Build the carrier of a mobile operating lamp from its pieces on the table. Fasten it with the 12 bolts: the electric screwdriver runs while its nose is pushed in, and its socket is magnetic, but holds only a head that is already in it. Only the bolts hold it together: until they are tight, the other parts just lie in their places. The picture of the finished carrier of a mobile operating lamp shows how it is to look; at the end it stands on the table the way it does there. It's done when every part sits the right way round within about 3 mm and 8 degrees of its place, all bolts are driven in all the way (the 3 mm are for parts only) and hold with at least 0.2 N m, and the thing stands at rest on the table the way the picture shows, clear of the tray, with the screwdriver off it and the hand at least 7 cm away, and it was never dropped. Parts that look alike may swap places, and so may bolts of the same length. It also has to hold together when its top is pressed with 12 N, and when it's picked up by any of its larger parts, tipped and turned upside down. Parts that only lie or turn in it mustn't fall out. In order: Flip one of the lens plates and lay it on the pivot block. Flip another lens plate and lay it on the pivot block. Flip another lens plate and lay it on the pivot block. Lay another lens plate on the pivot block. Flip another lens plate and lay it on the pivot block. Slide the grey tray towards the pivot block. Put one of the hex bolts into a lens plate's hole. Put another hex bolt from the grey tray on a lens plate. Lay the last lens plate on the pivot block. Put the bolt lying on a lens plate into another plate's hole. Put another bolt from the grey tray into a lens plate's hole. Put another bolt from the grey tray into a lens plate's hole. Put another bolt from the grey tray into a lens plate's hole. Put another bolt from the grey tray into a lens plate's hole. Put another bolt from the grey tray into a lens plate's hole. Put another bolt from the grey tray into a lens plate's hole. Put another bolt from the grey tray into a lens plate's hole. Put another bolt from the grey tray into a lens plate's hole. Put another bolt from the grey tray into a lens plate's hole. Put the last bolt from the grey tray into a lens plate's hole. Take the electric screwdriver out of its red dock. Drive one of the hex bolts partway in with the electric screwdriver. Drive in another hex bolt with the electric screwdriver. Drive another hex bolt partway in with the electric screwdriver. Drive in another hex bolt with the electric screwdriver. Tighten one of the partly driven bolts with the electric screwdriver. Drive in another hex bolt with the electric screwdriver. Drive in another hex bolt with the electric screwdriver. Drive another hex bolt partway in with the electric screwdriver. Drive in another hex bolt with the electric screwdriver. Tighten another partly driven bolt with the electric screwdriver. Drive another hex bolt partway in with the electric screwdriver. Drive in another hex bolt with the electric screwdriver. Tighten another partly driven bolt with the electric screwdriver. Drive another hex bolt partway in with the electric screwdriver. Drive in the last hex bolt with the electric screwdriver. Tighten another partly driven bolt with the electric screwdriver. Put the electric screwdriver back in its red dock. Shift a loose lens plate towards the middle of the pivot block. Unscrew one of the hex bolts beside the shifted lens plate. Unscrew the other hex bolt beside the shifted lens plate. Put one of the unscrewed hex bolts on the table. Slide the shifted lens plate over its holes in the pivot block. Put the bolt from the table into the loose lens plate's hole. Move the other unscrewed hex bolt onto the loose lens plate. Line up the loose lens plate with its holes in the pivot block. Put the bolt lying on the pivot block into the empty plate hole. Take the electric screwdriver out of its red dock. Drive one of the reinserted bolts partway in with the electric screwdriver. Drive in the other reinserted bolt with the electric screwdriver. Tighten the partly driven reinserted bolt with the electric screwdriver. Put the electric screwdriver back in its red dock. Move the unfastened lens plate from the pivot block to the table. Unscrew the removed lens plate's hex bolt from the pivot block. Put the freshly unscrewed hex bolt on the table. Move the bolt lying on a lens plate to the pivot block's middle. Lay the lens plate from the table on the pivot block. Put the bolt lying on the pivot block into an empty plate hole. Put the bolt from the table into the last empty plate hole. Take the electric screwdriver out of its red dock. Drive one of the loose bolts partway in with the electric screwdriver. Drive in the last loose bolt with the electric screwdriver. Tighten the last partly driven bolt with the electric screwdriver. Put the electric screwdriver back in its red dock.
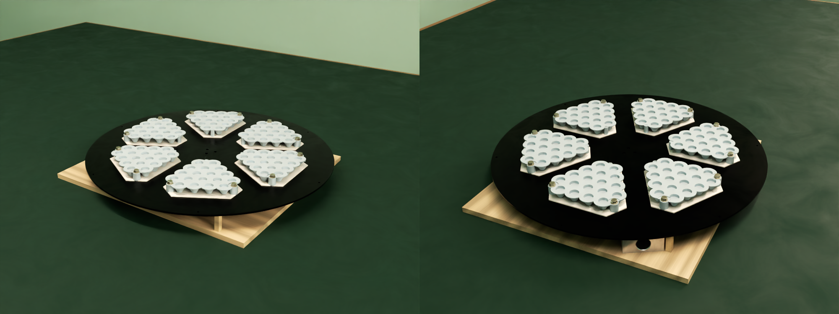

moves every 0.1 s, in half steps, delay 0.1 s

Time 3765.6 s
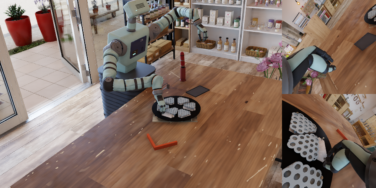C529 R517744626500600502519502402000t515531590i516545592m505537556e437698642 L605680766500600502433499574010t513473605i518449605m503450605e567647855

R499498501500464497500
R499498501501452499500
R497498500500448500500i500497499
R497496500500448500500
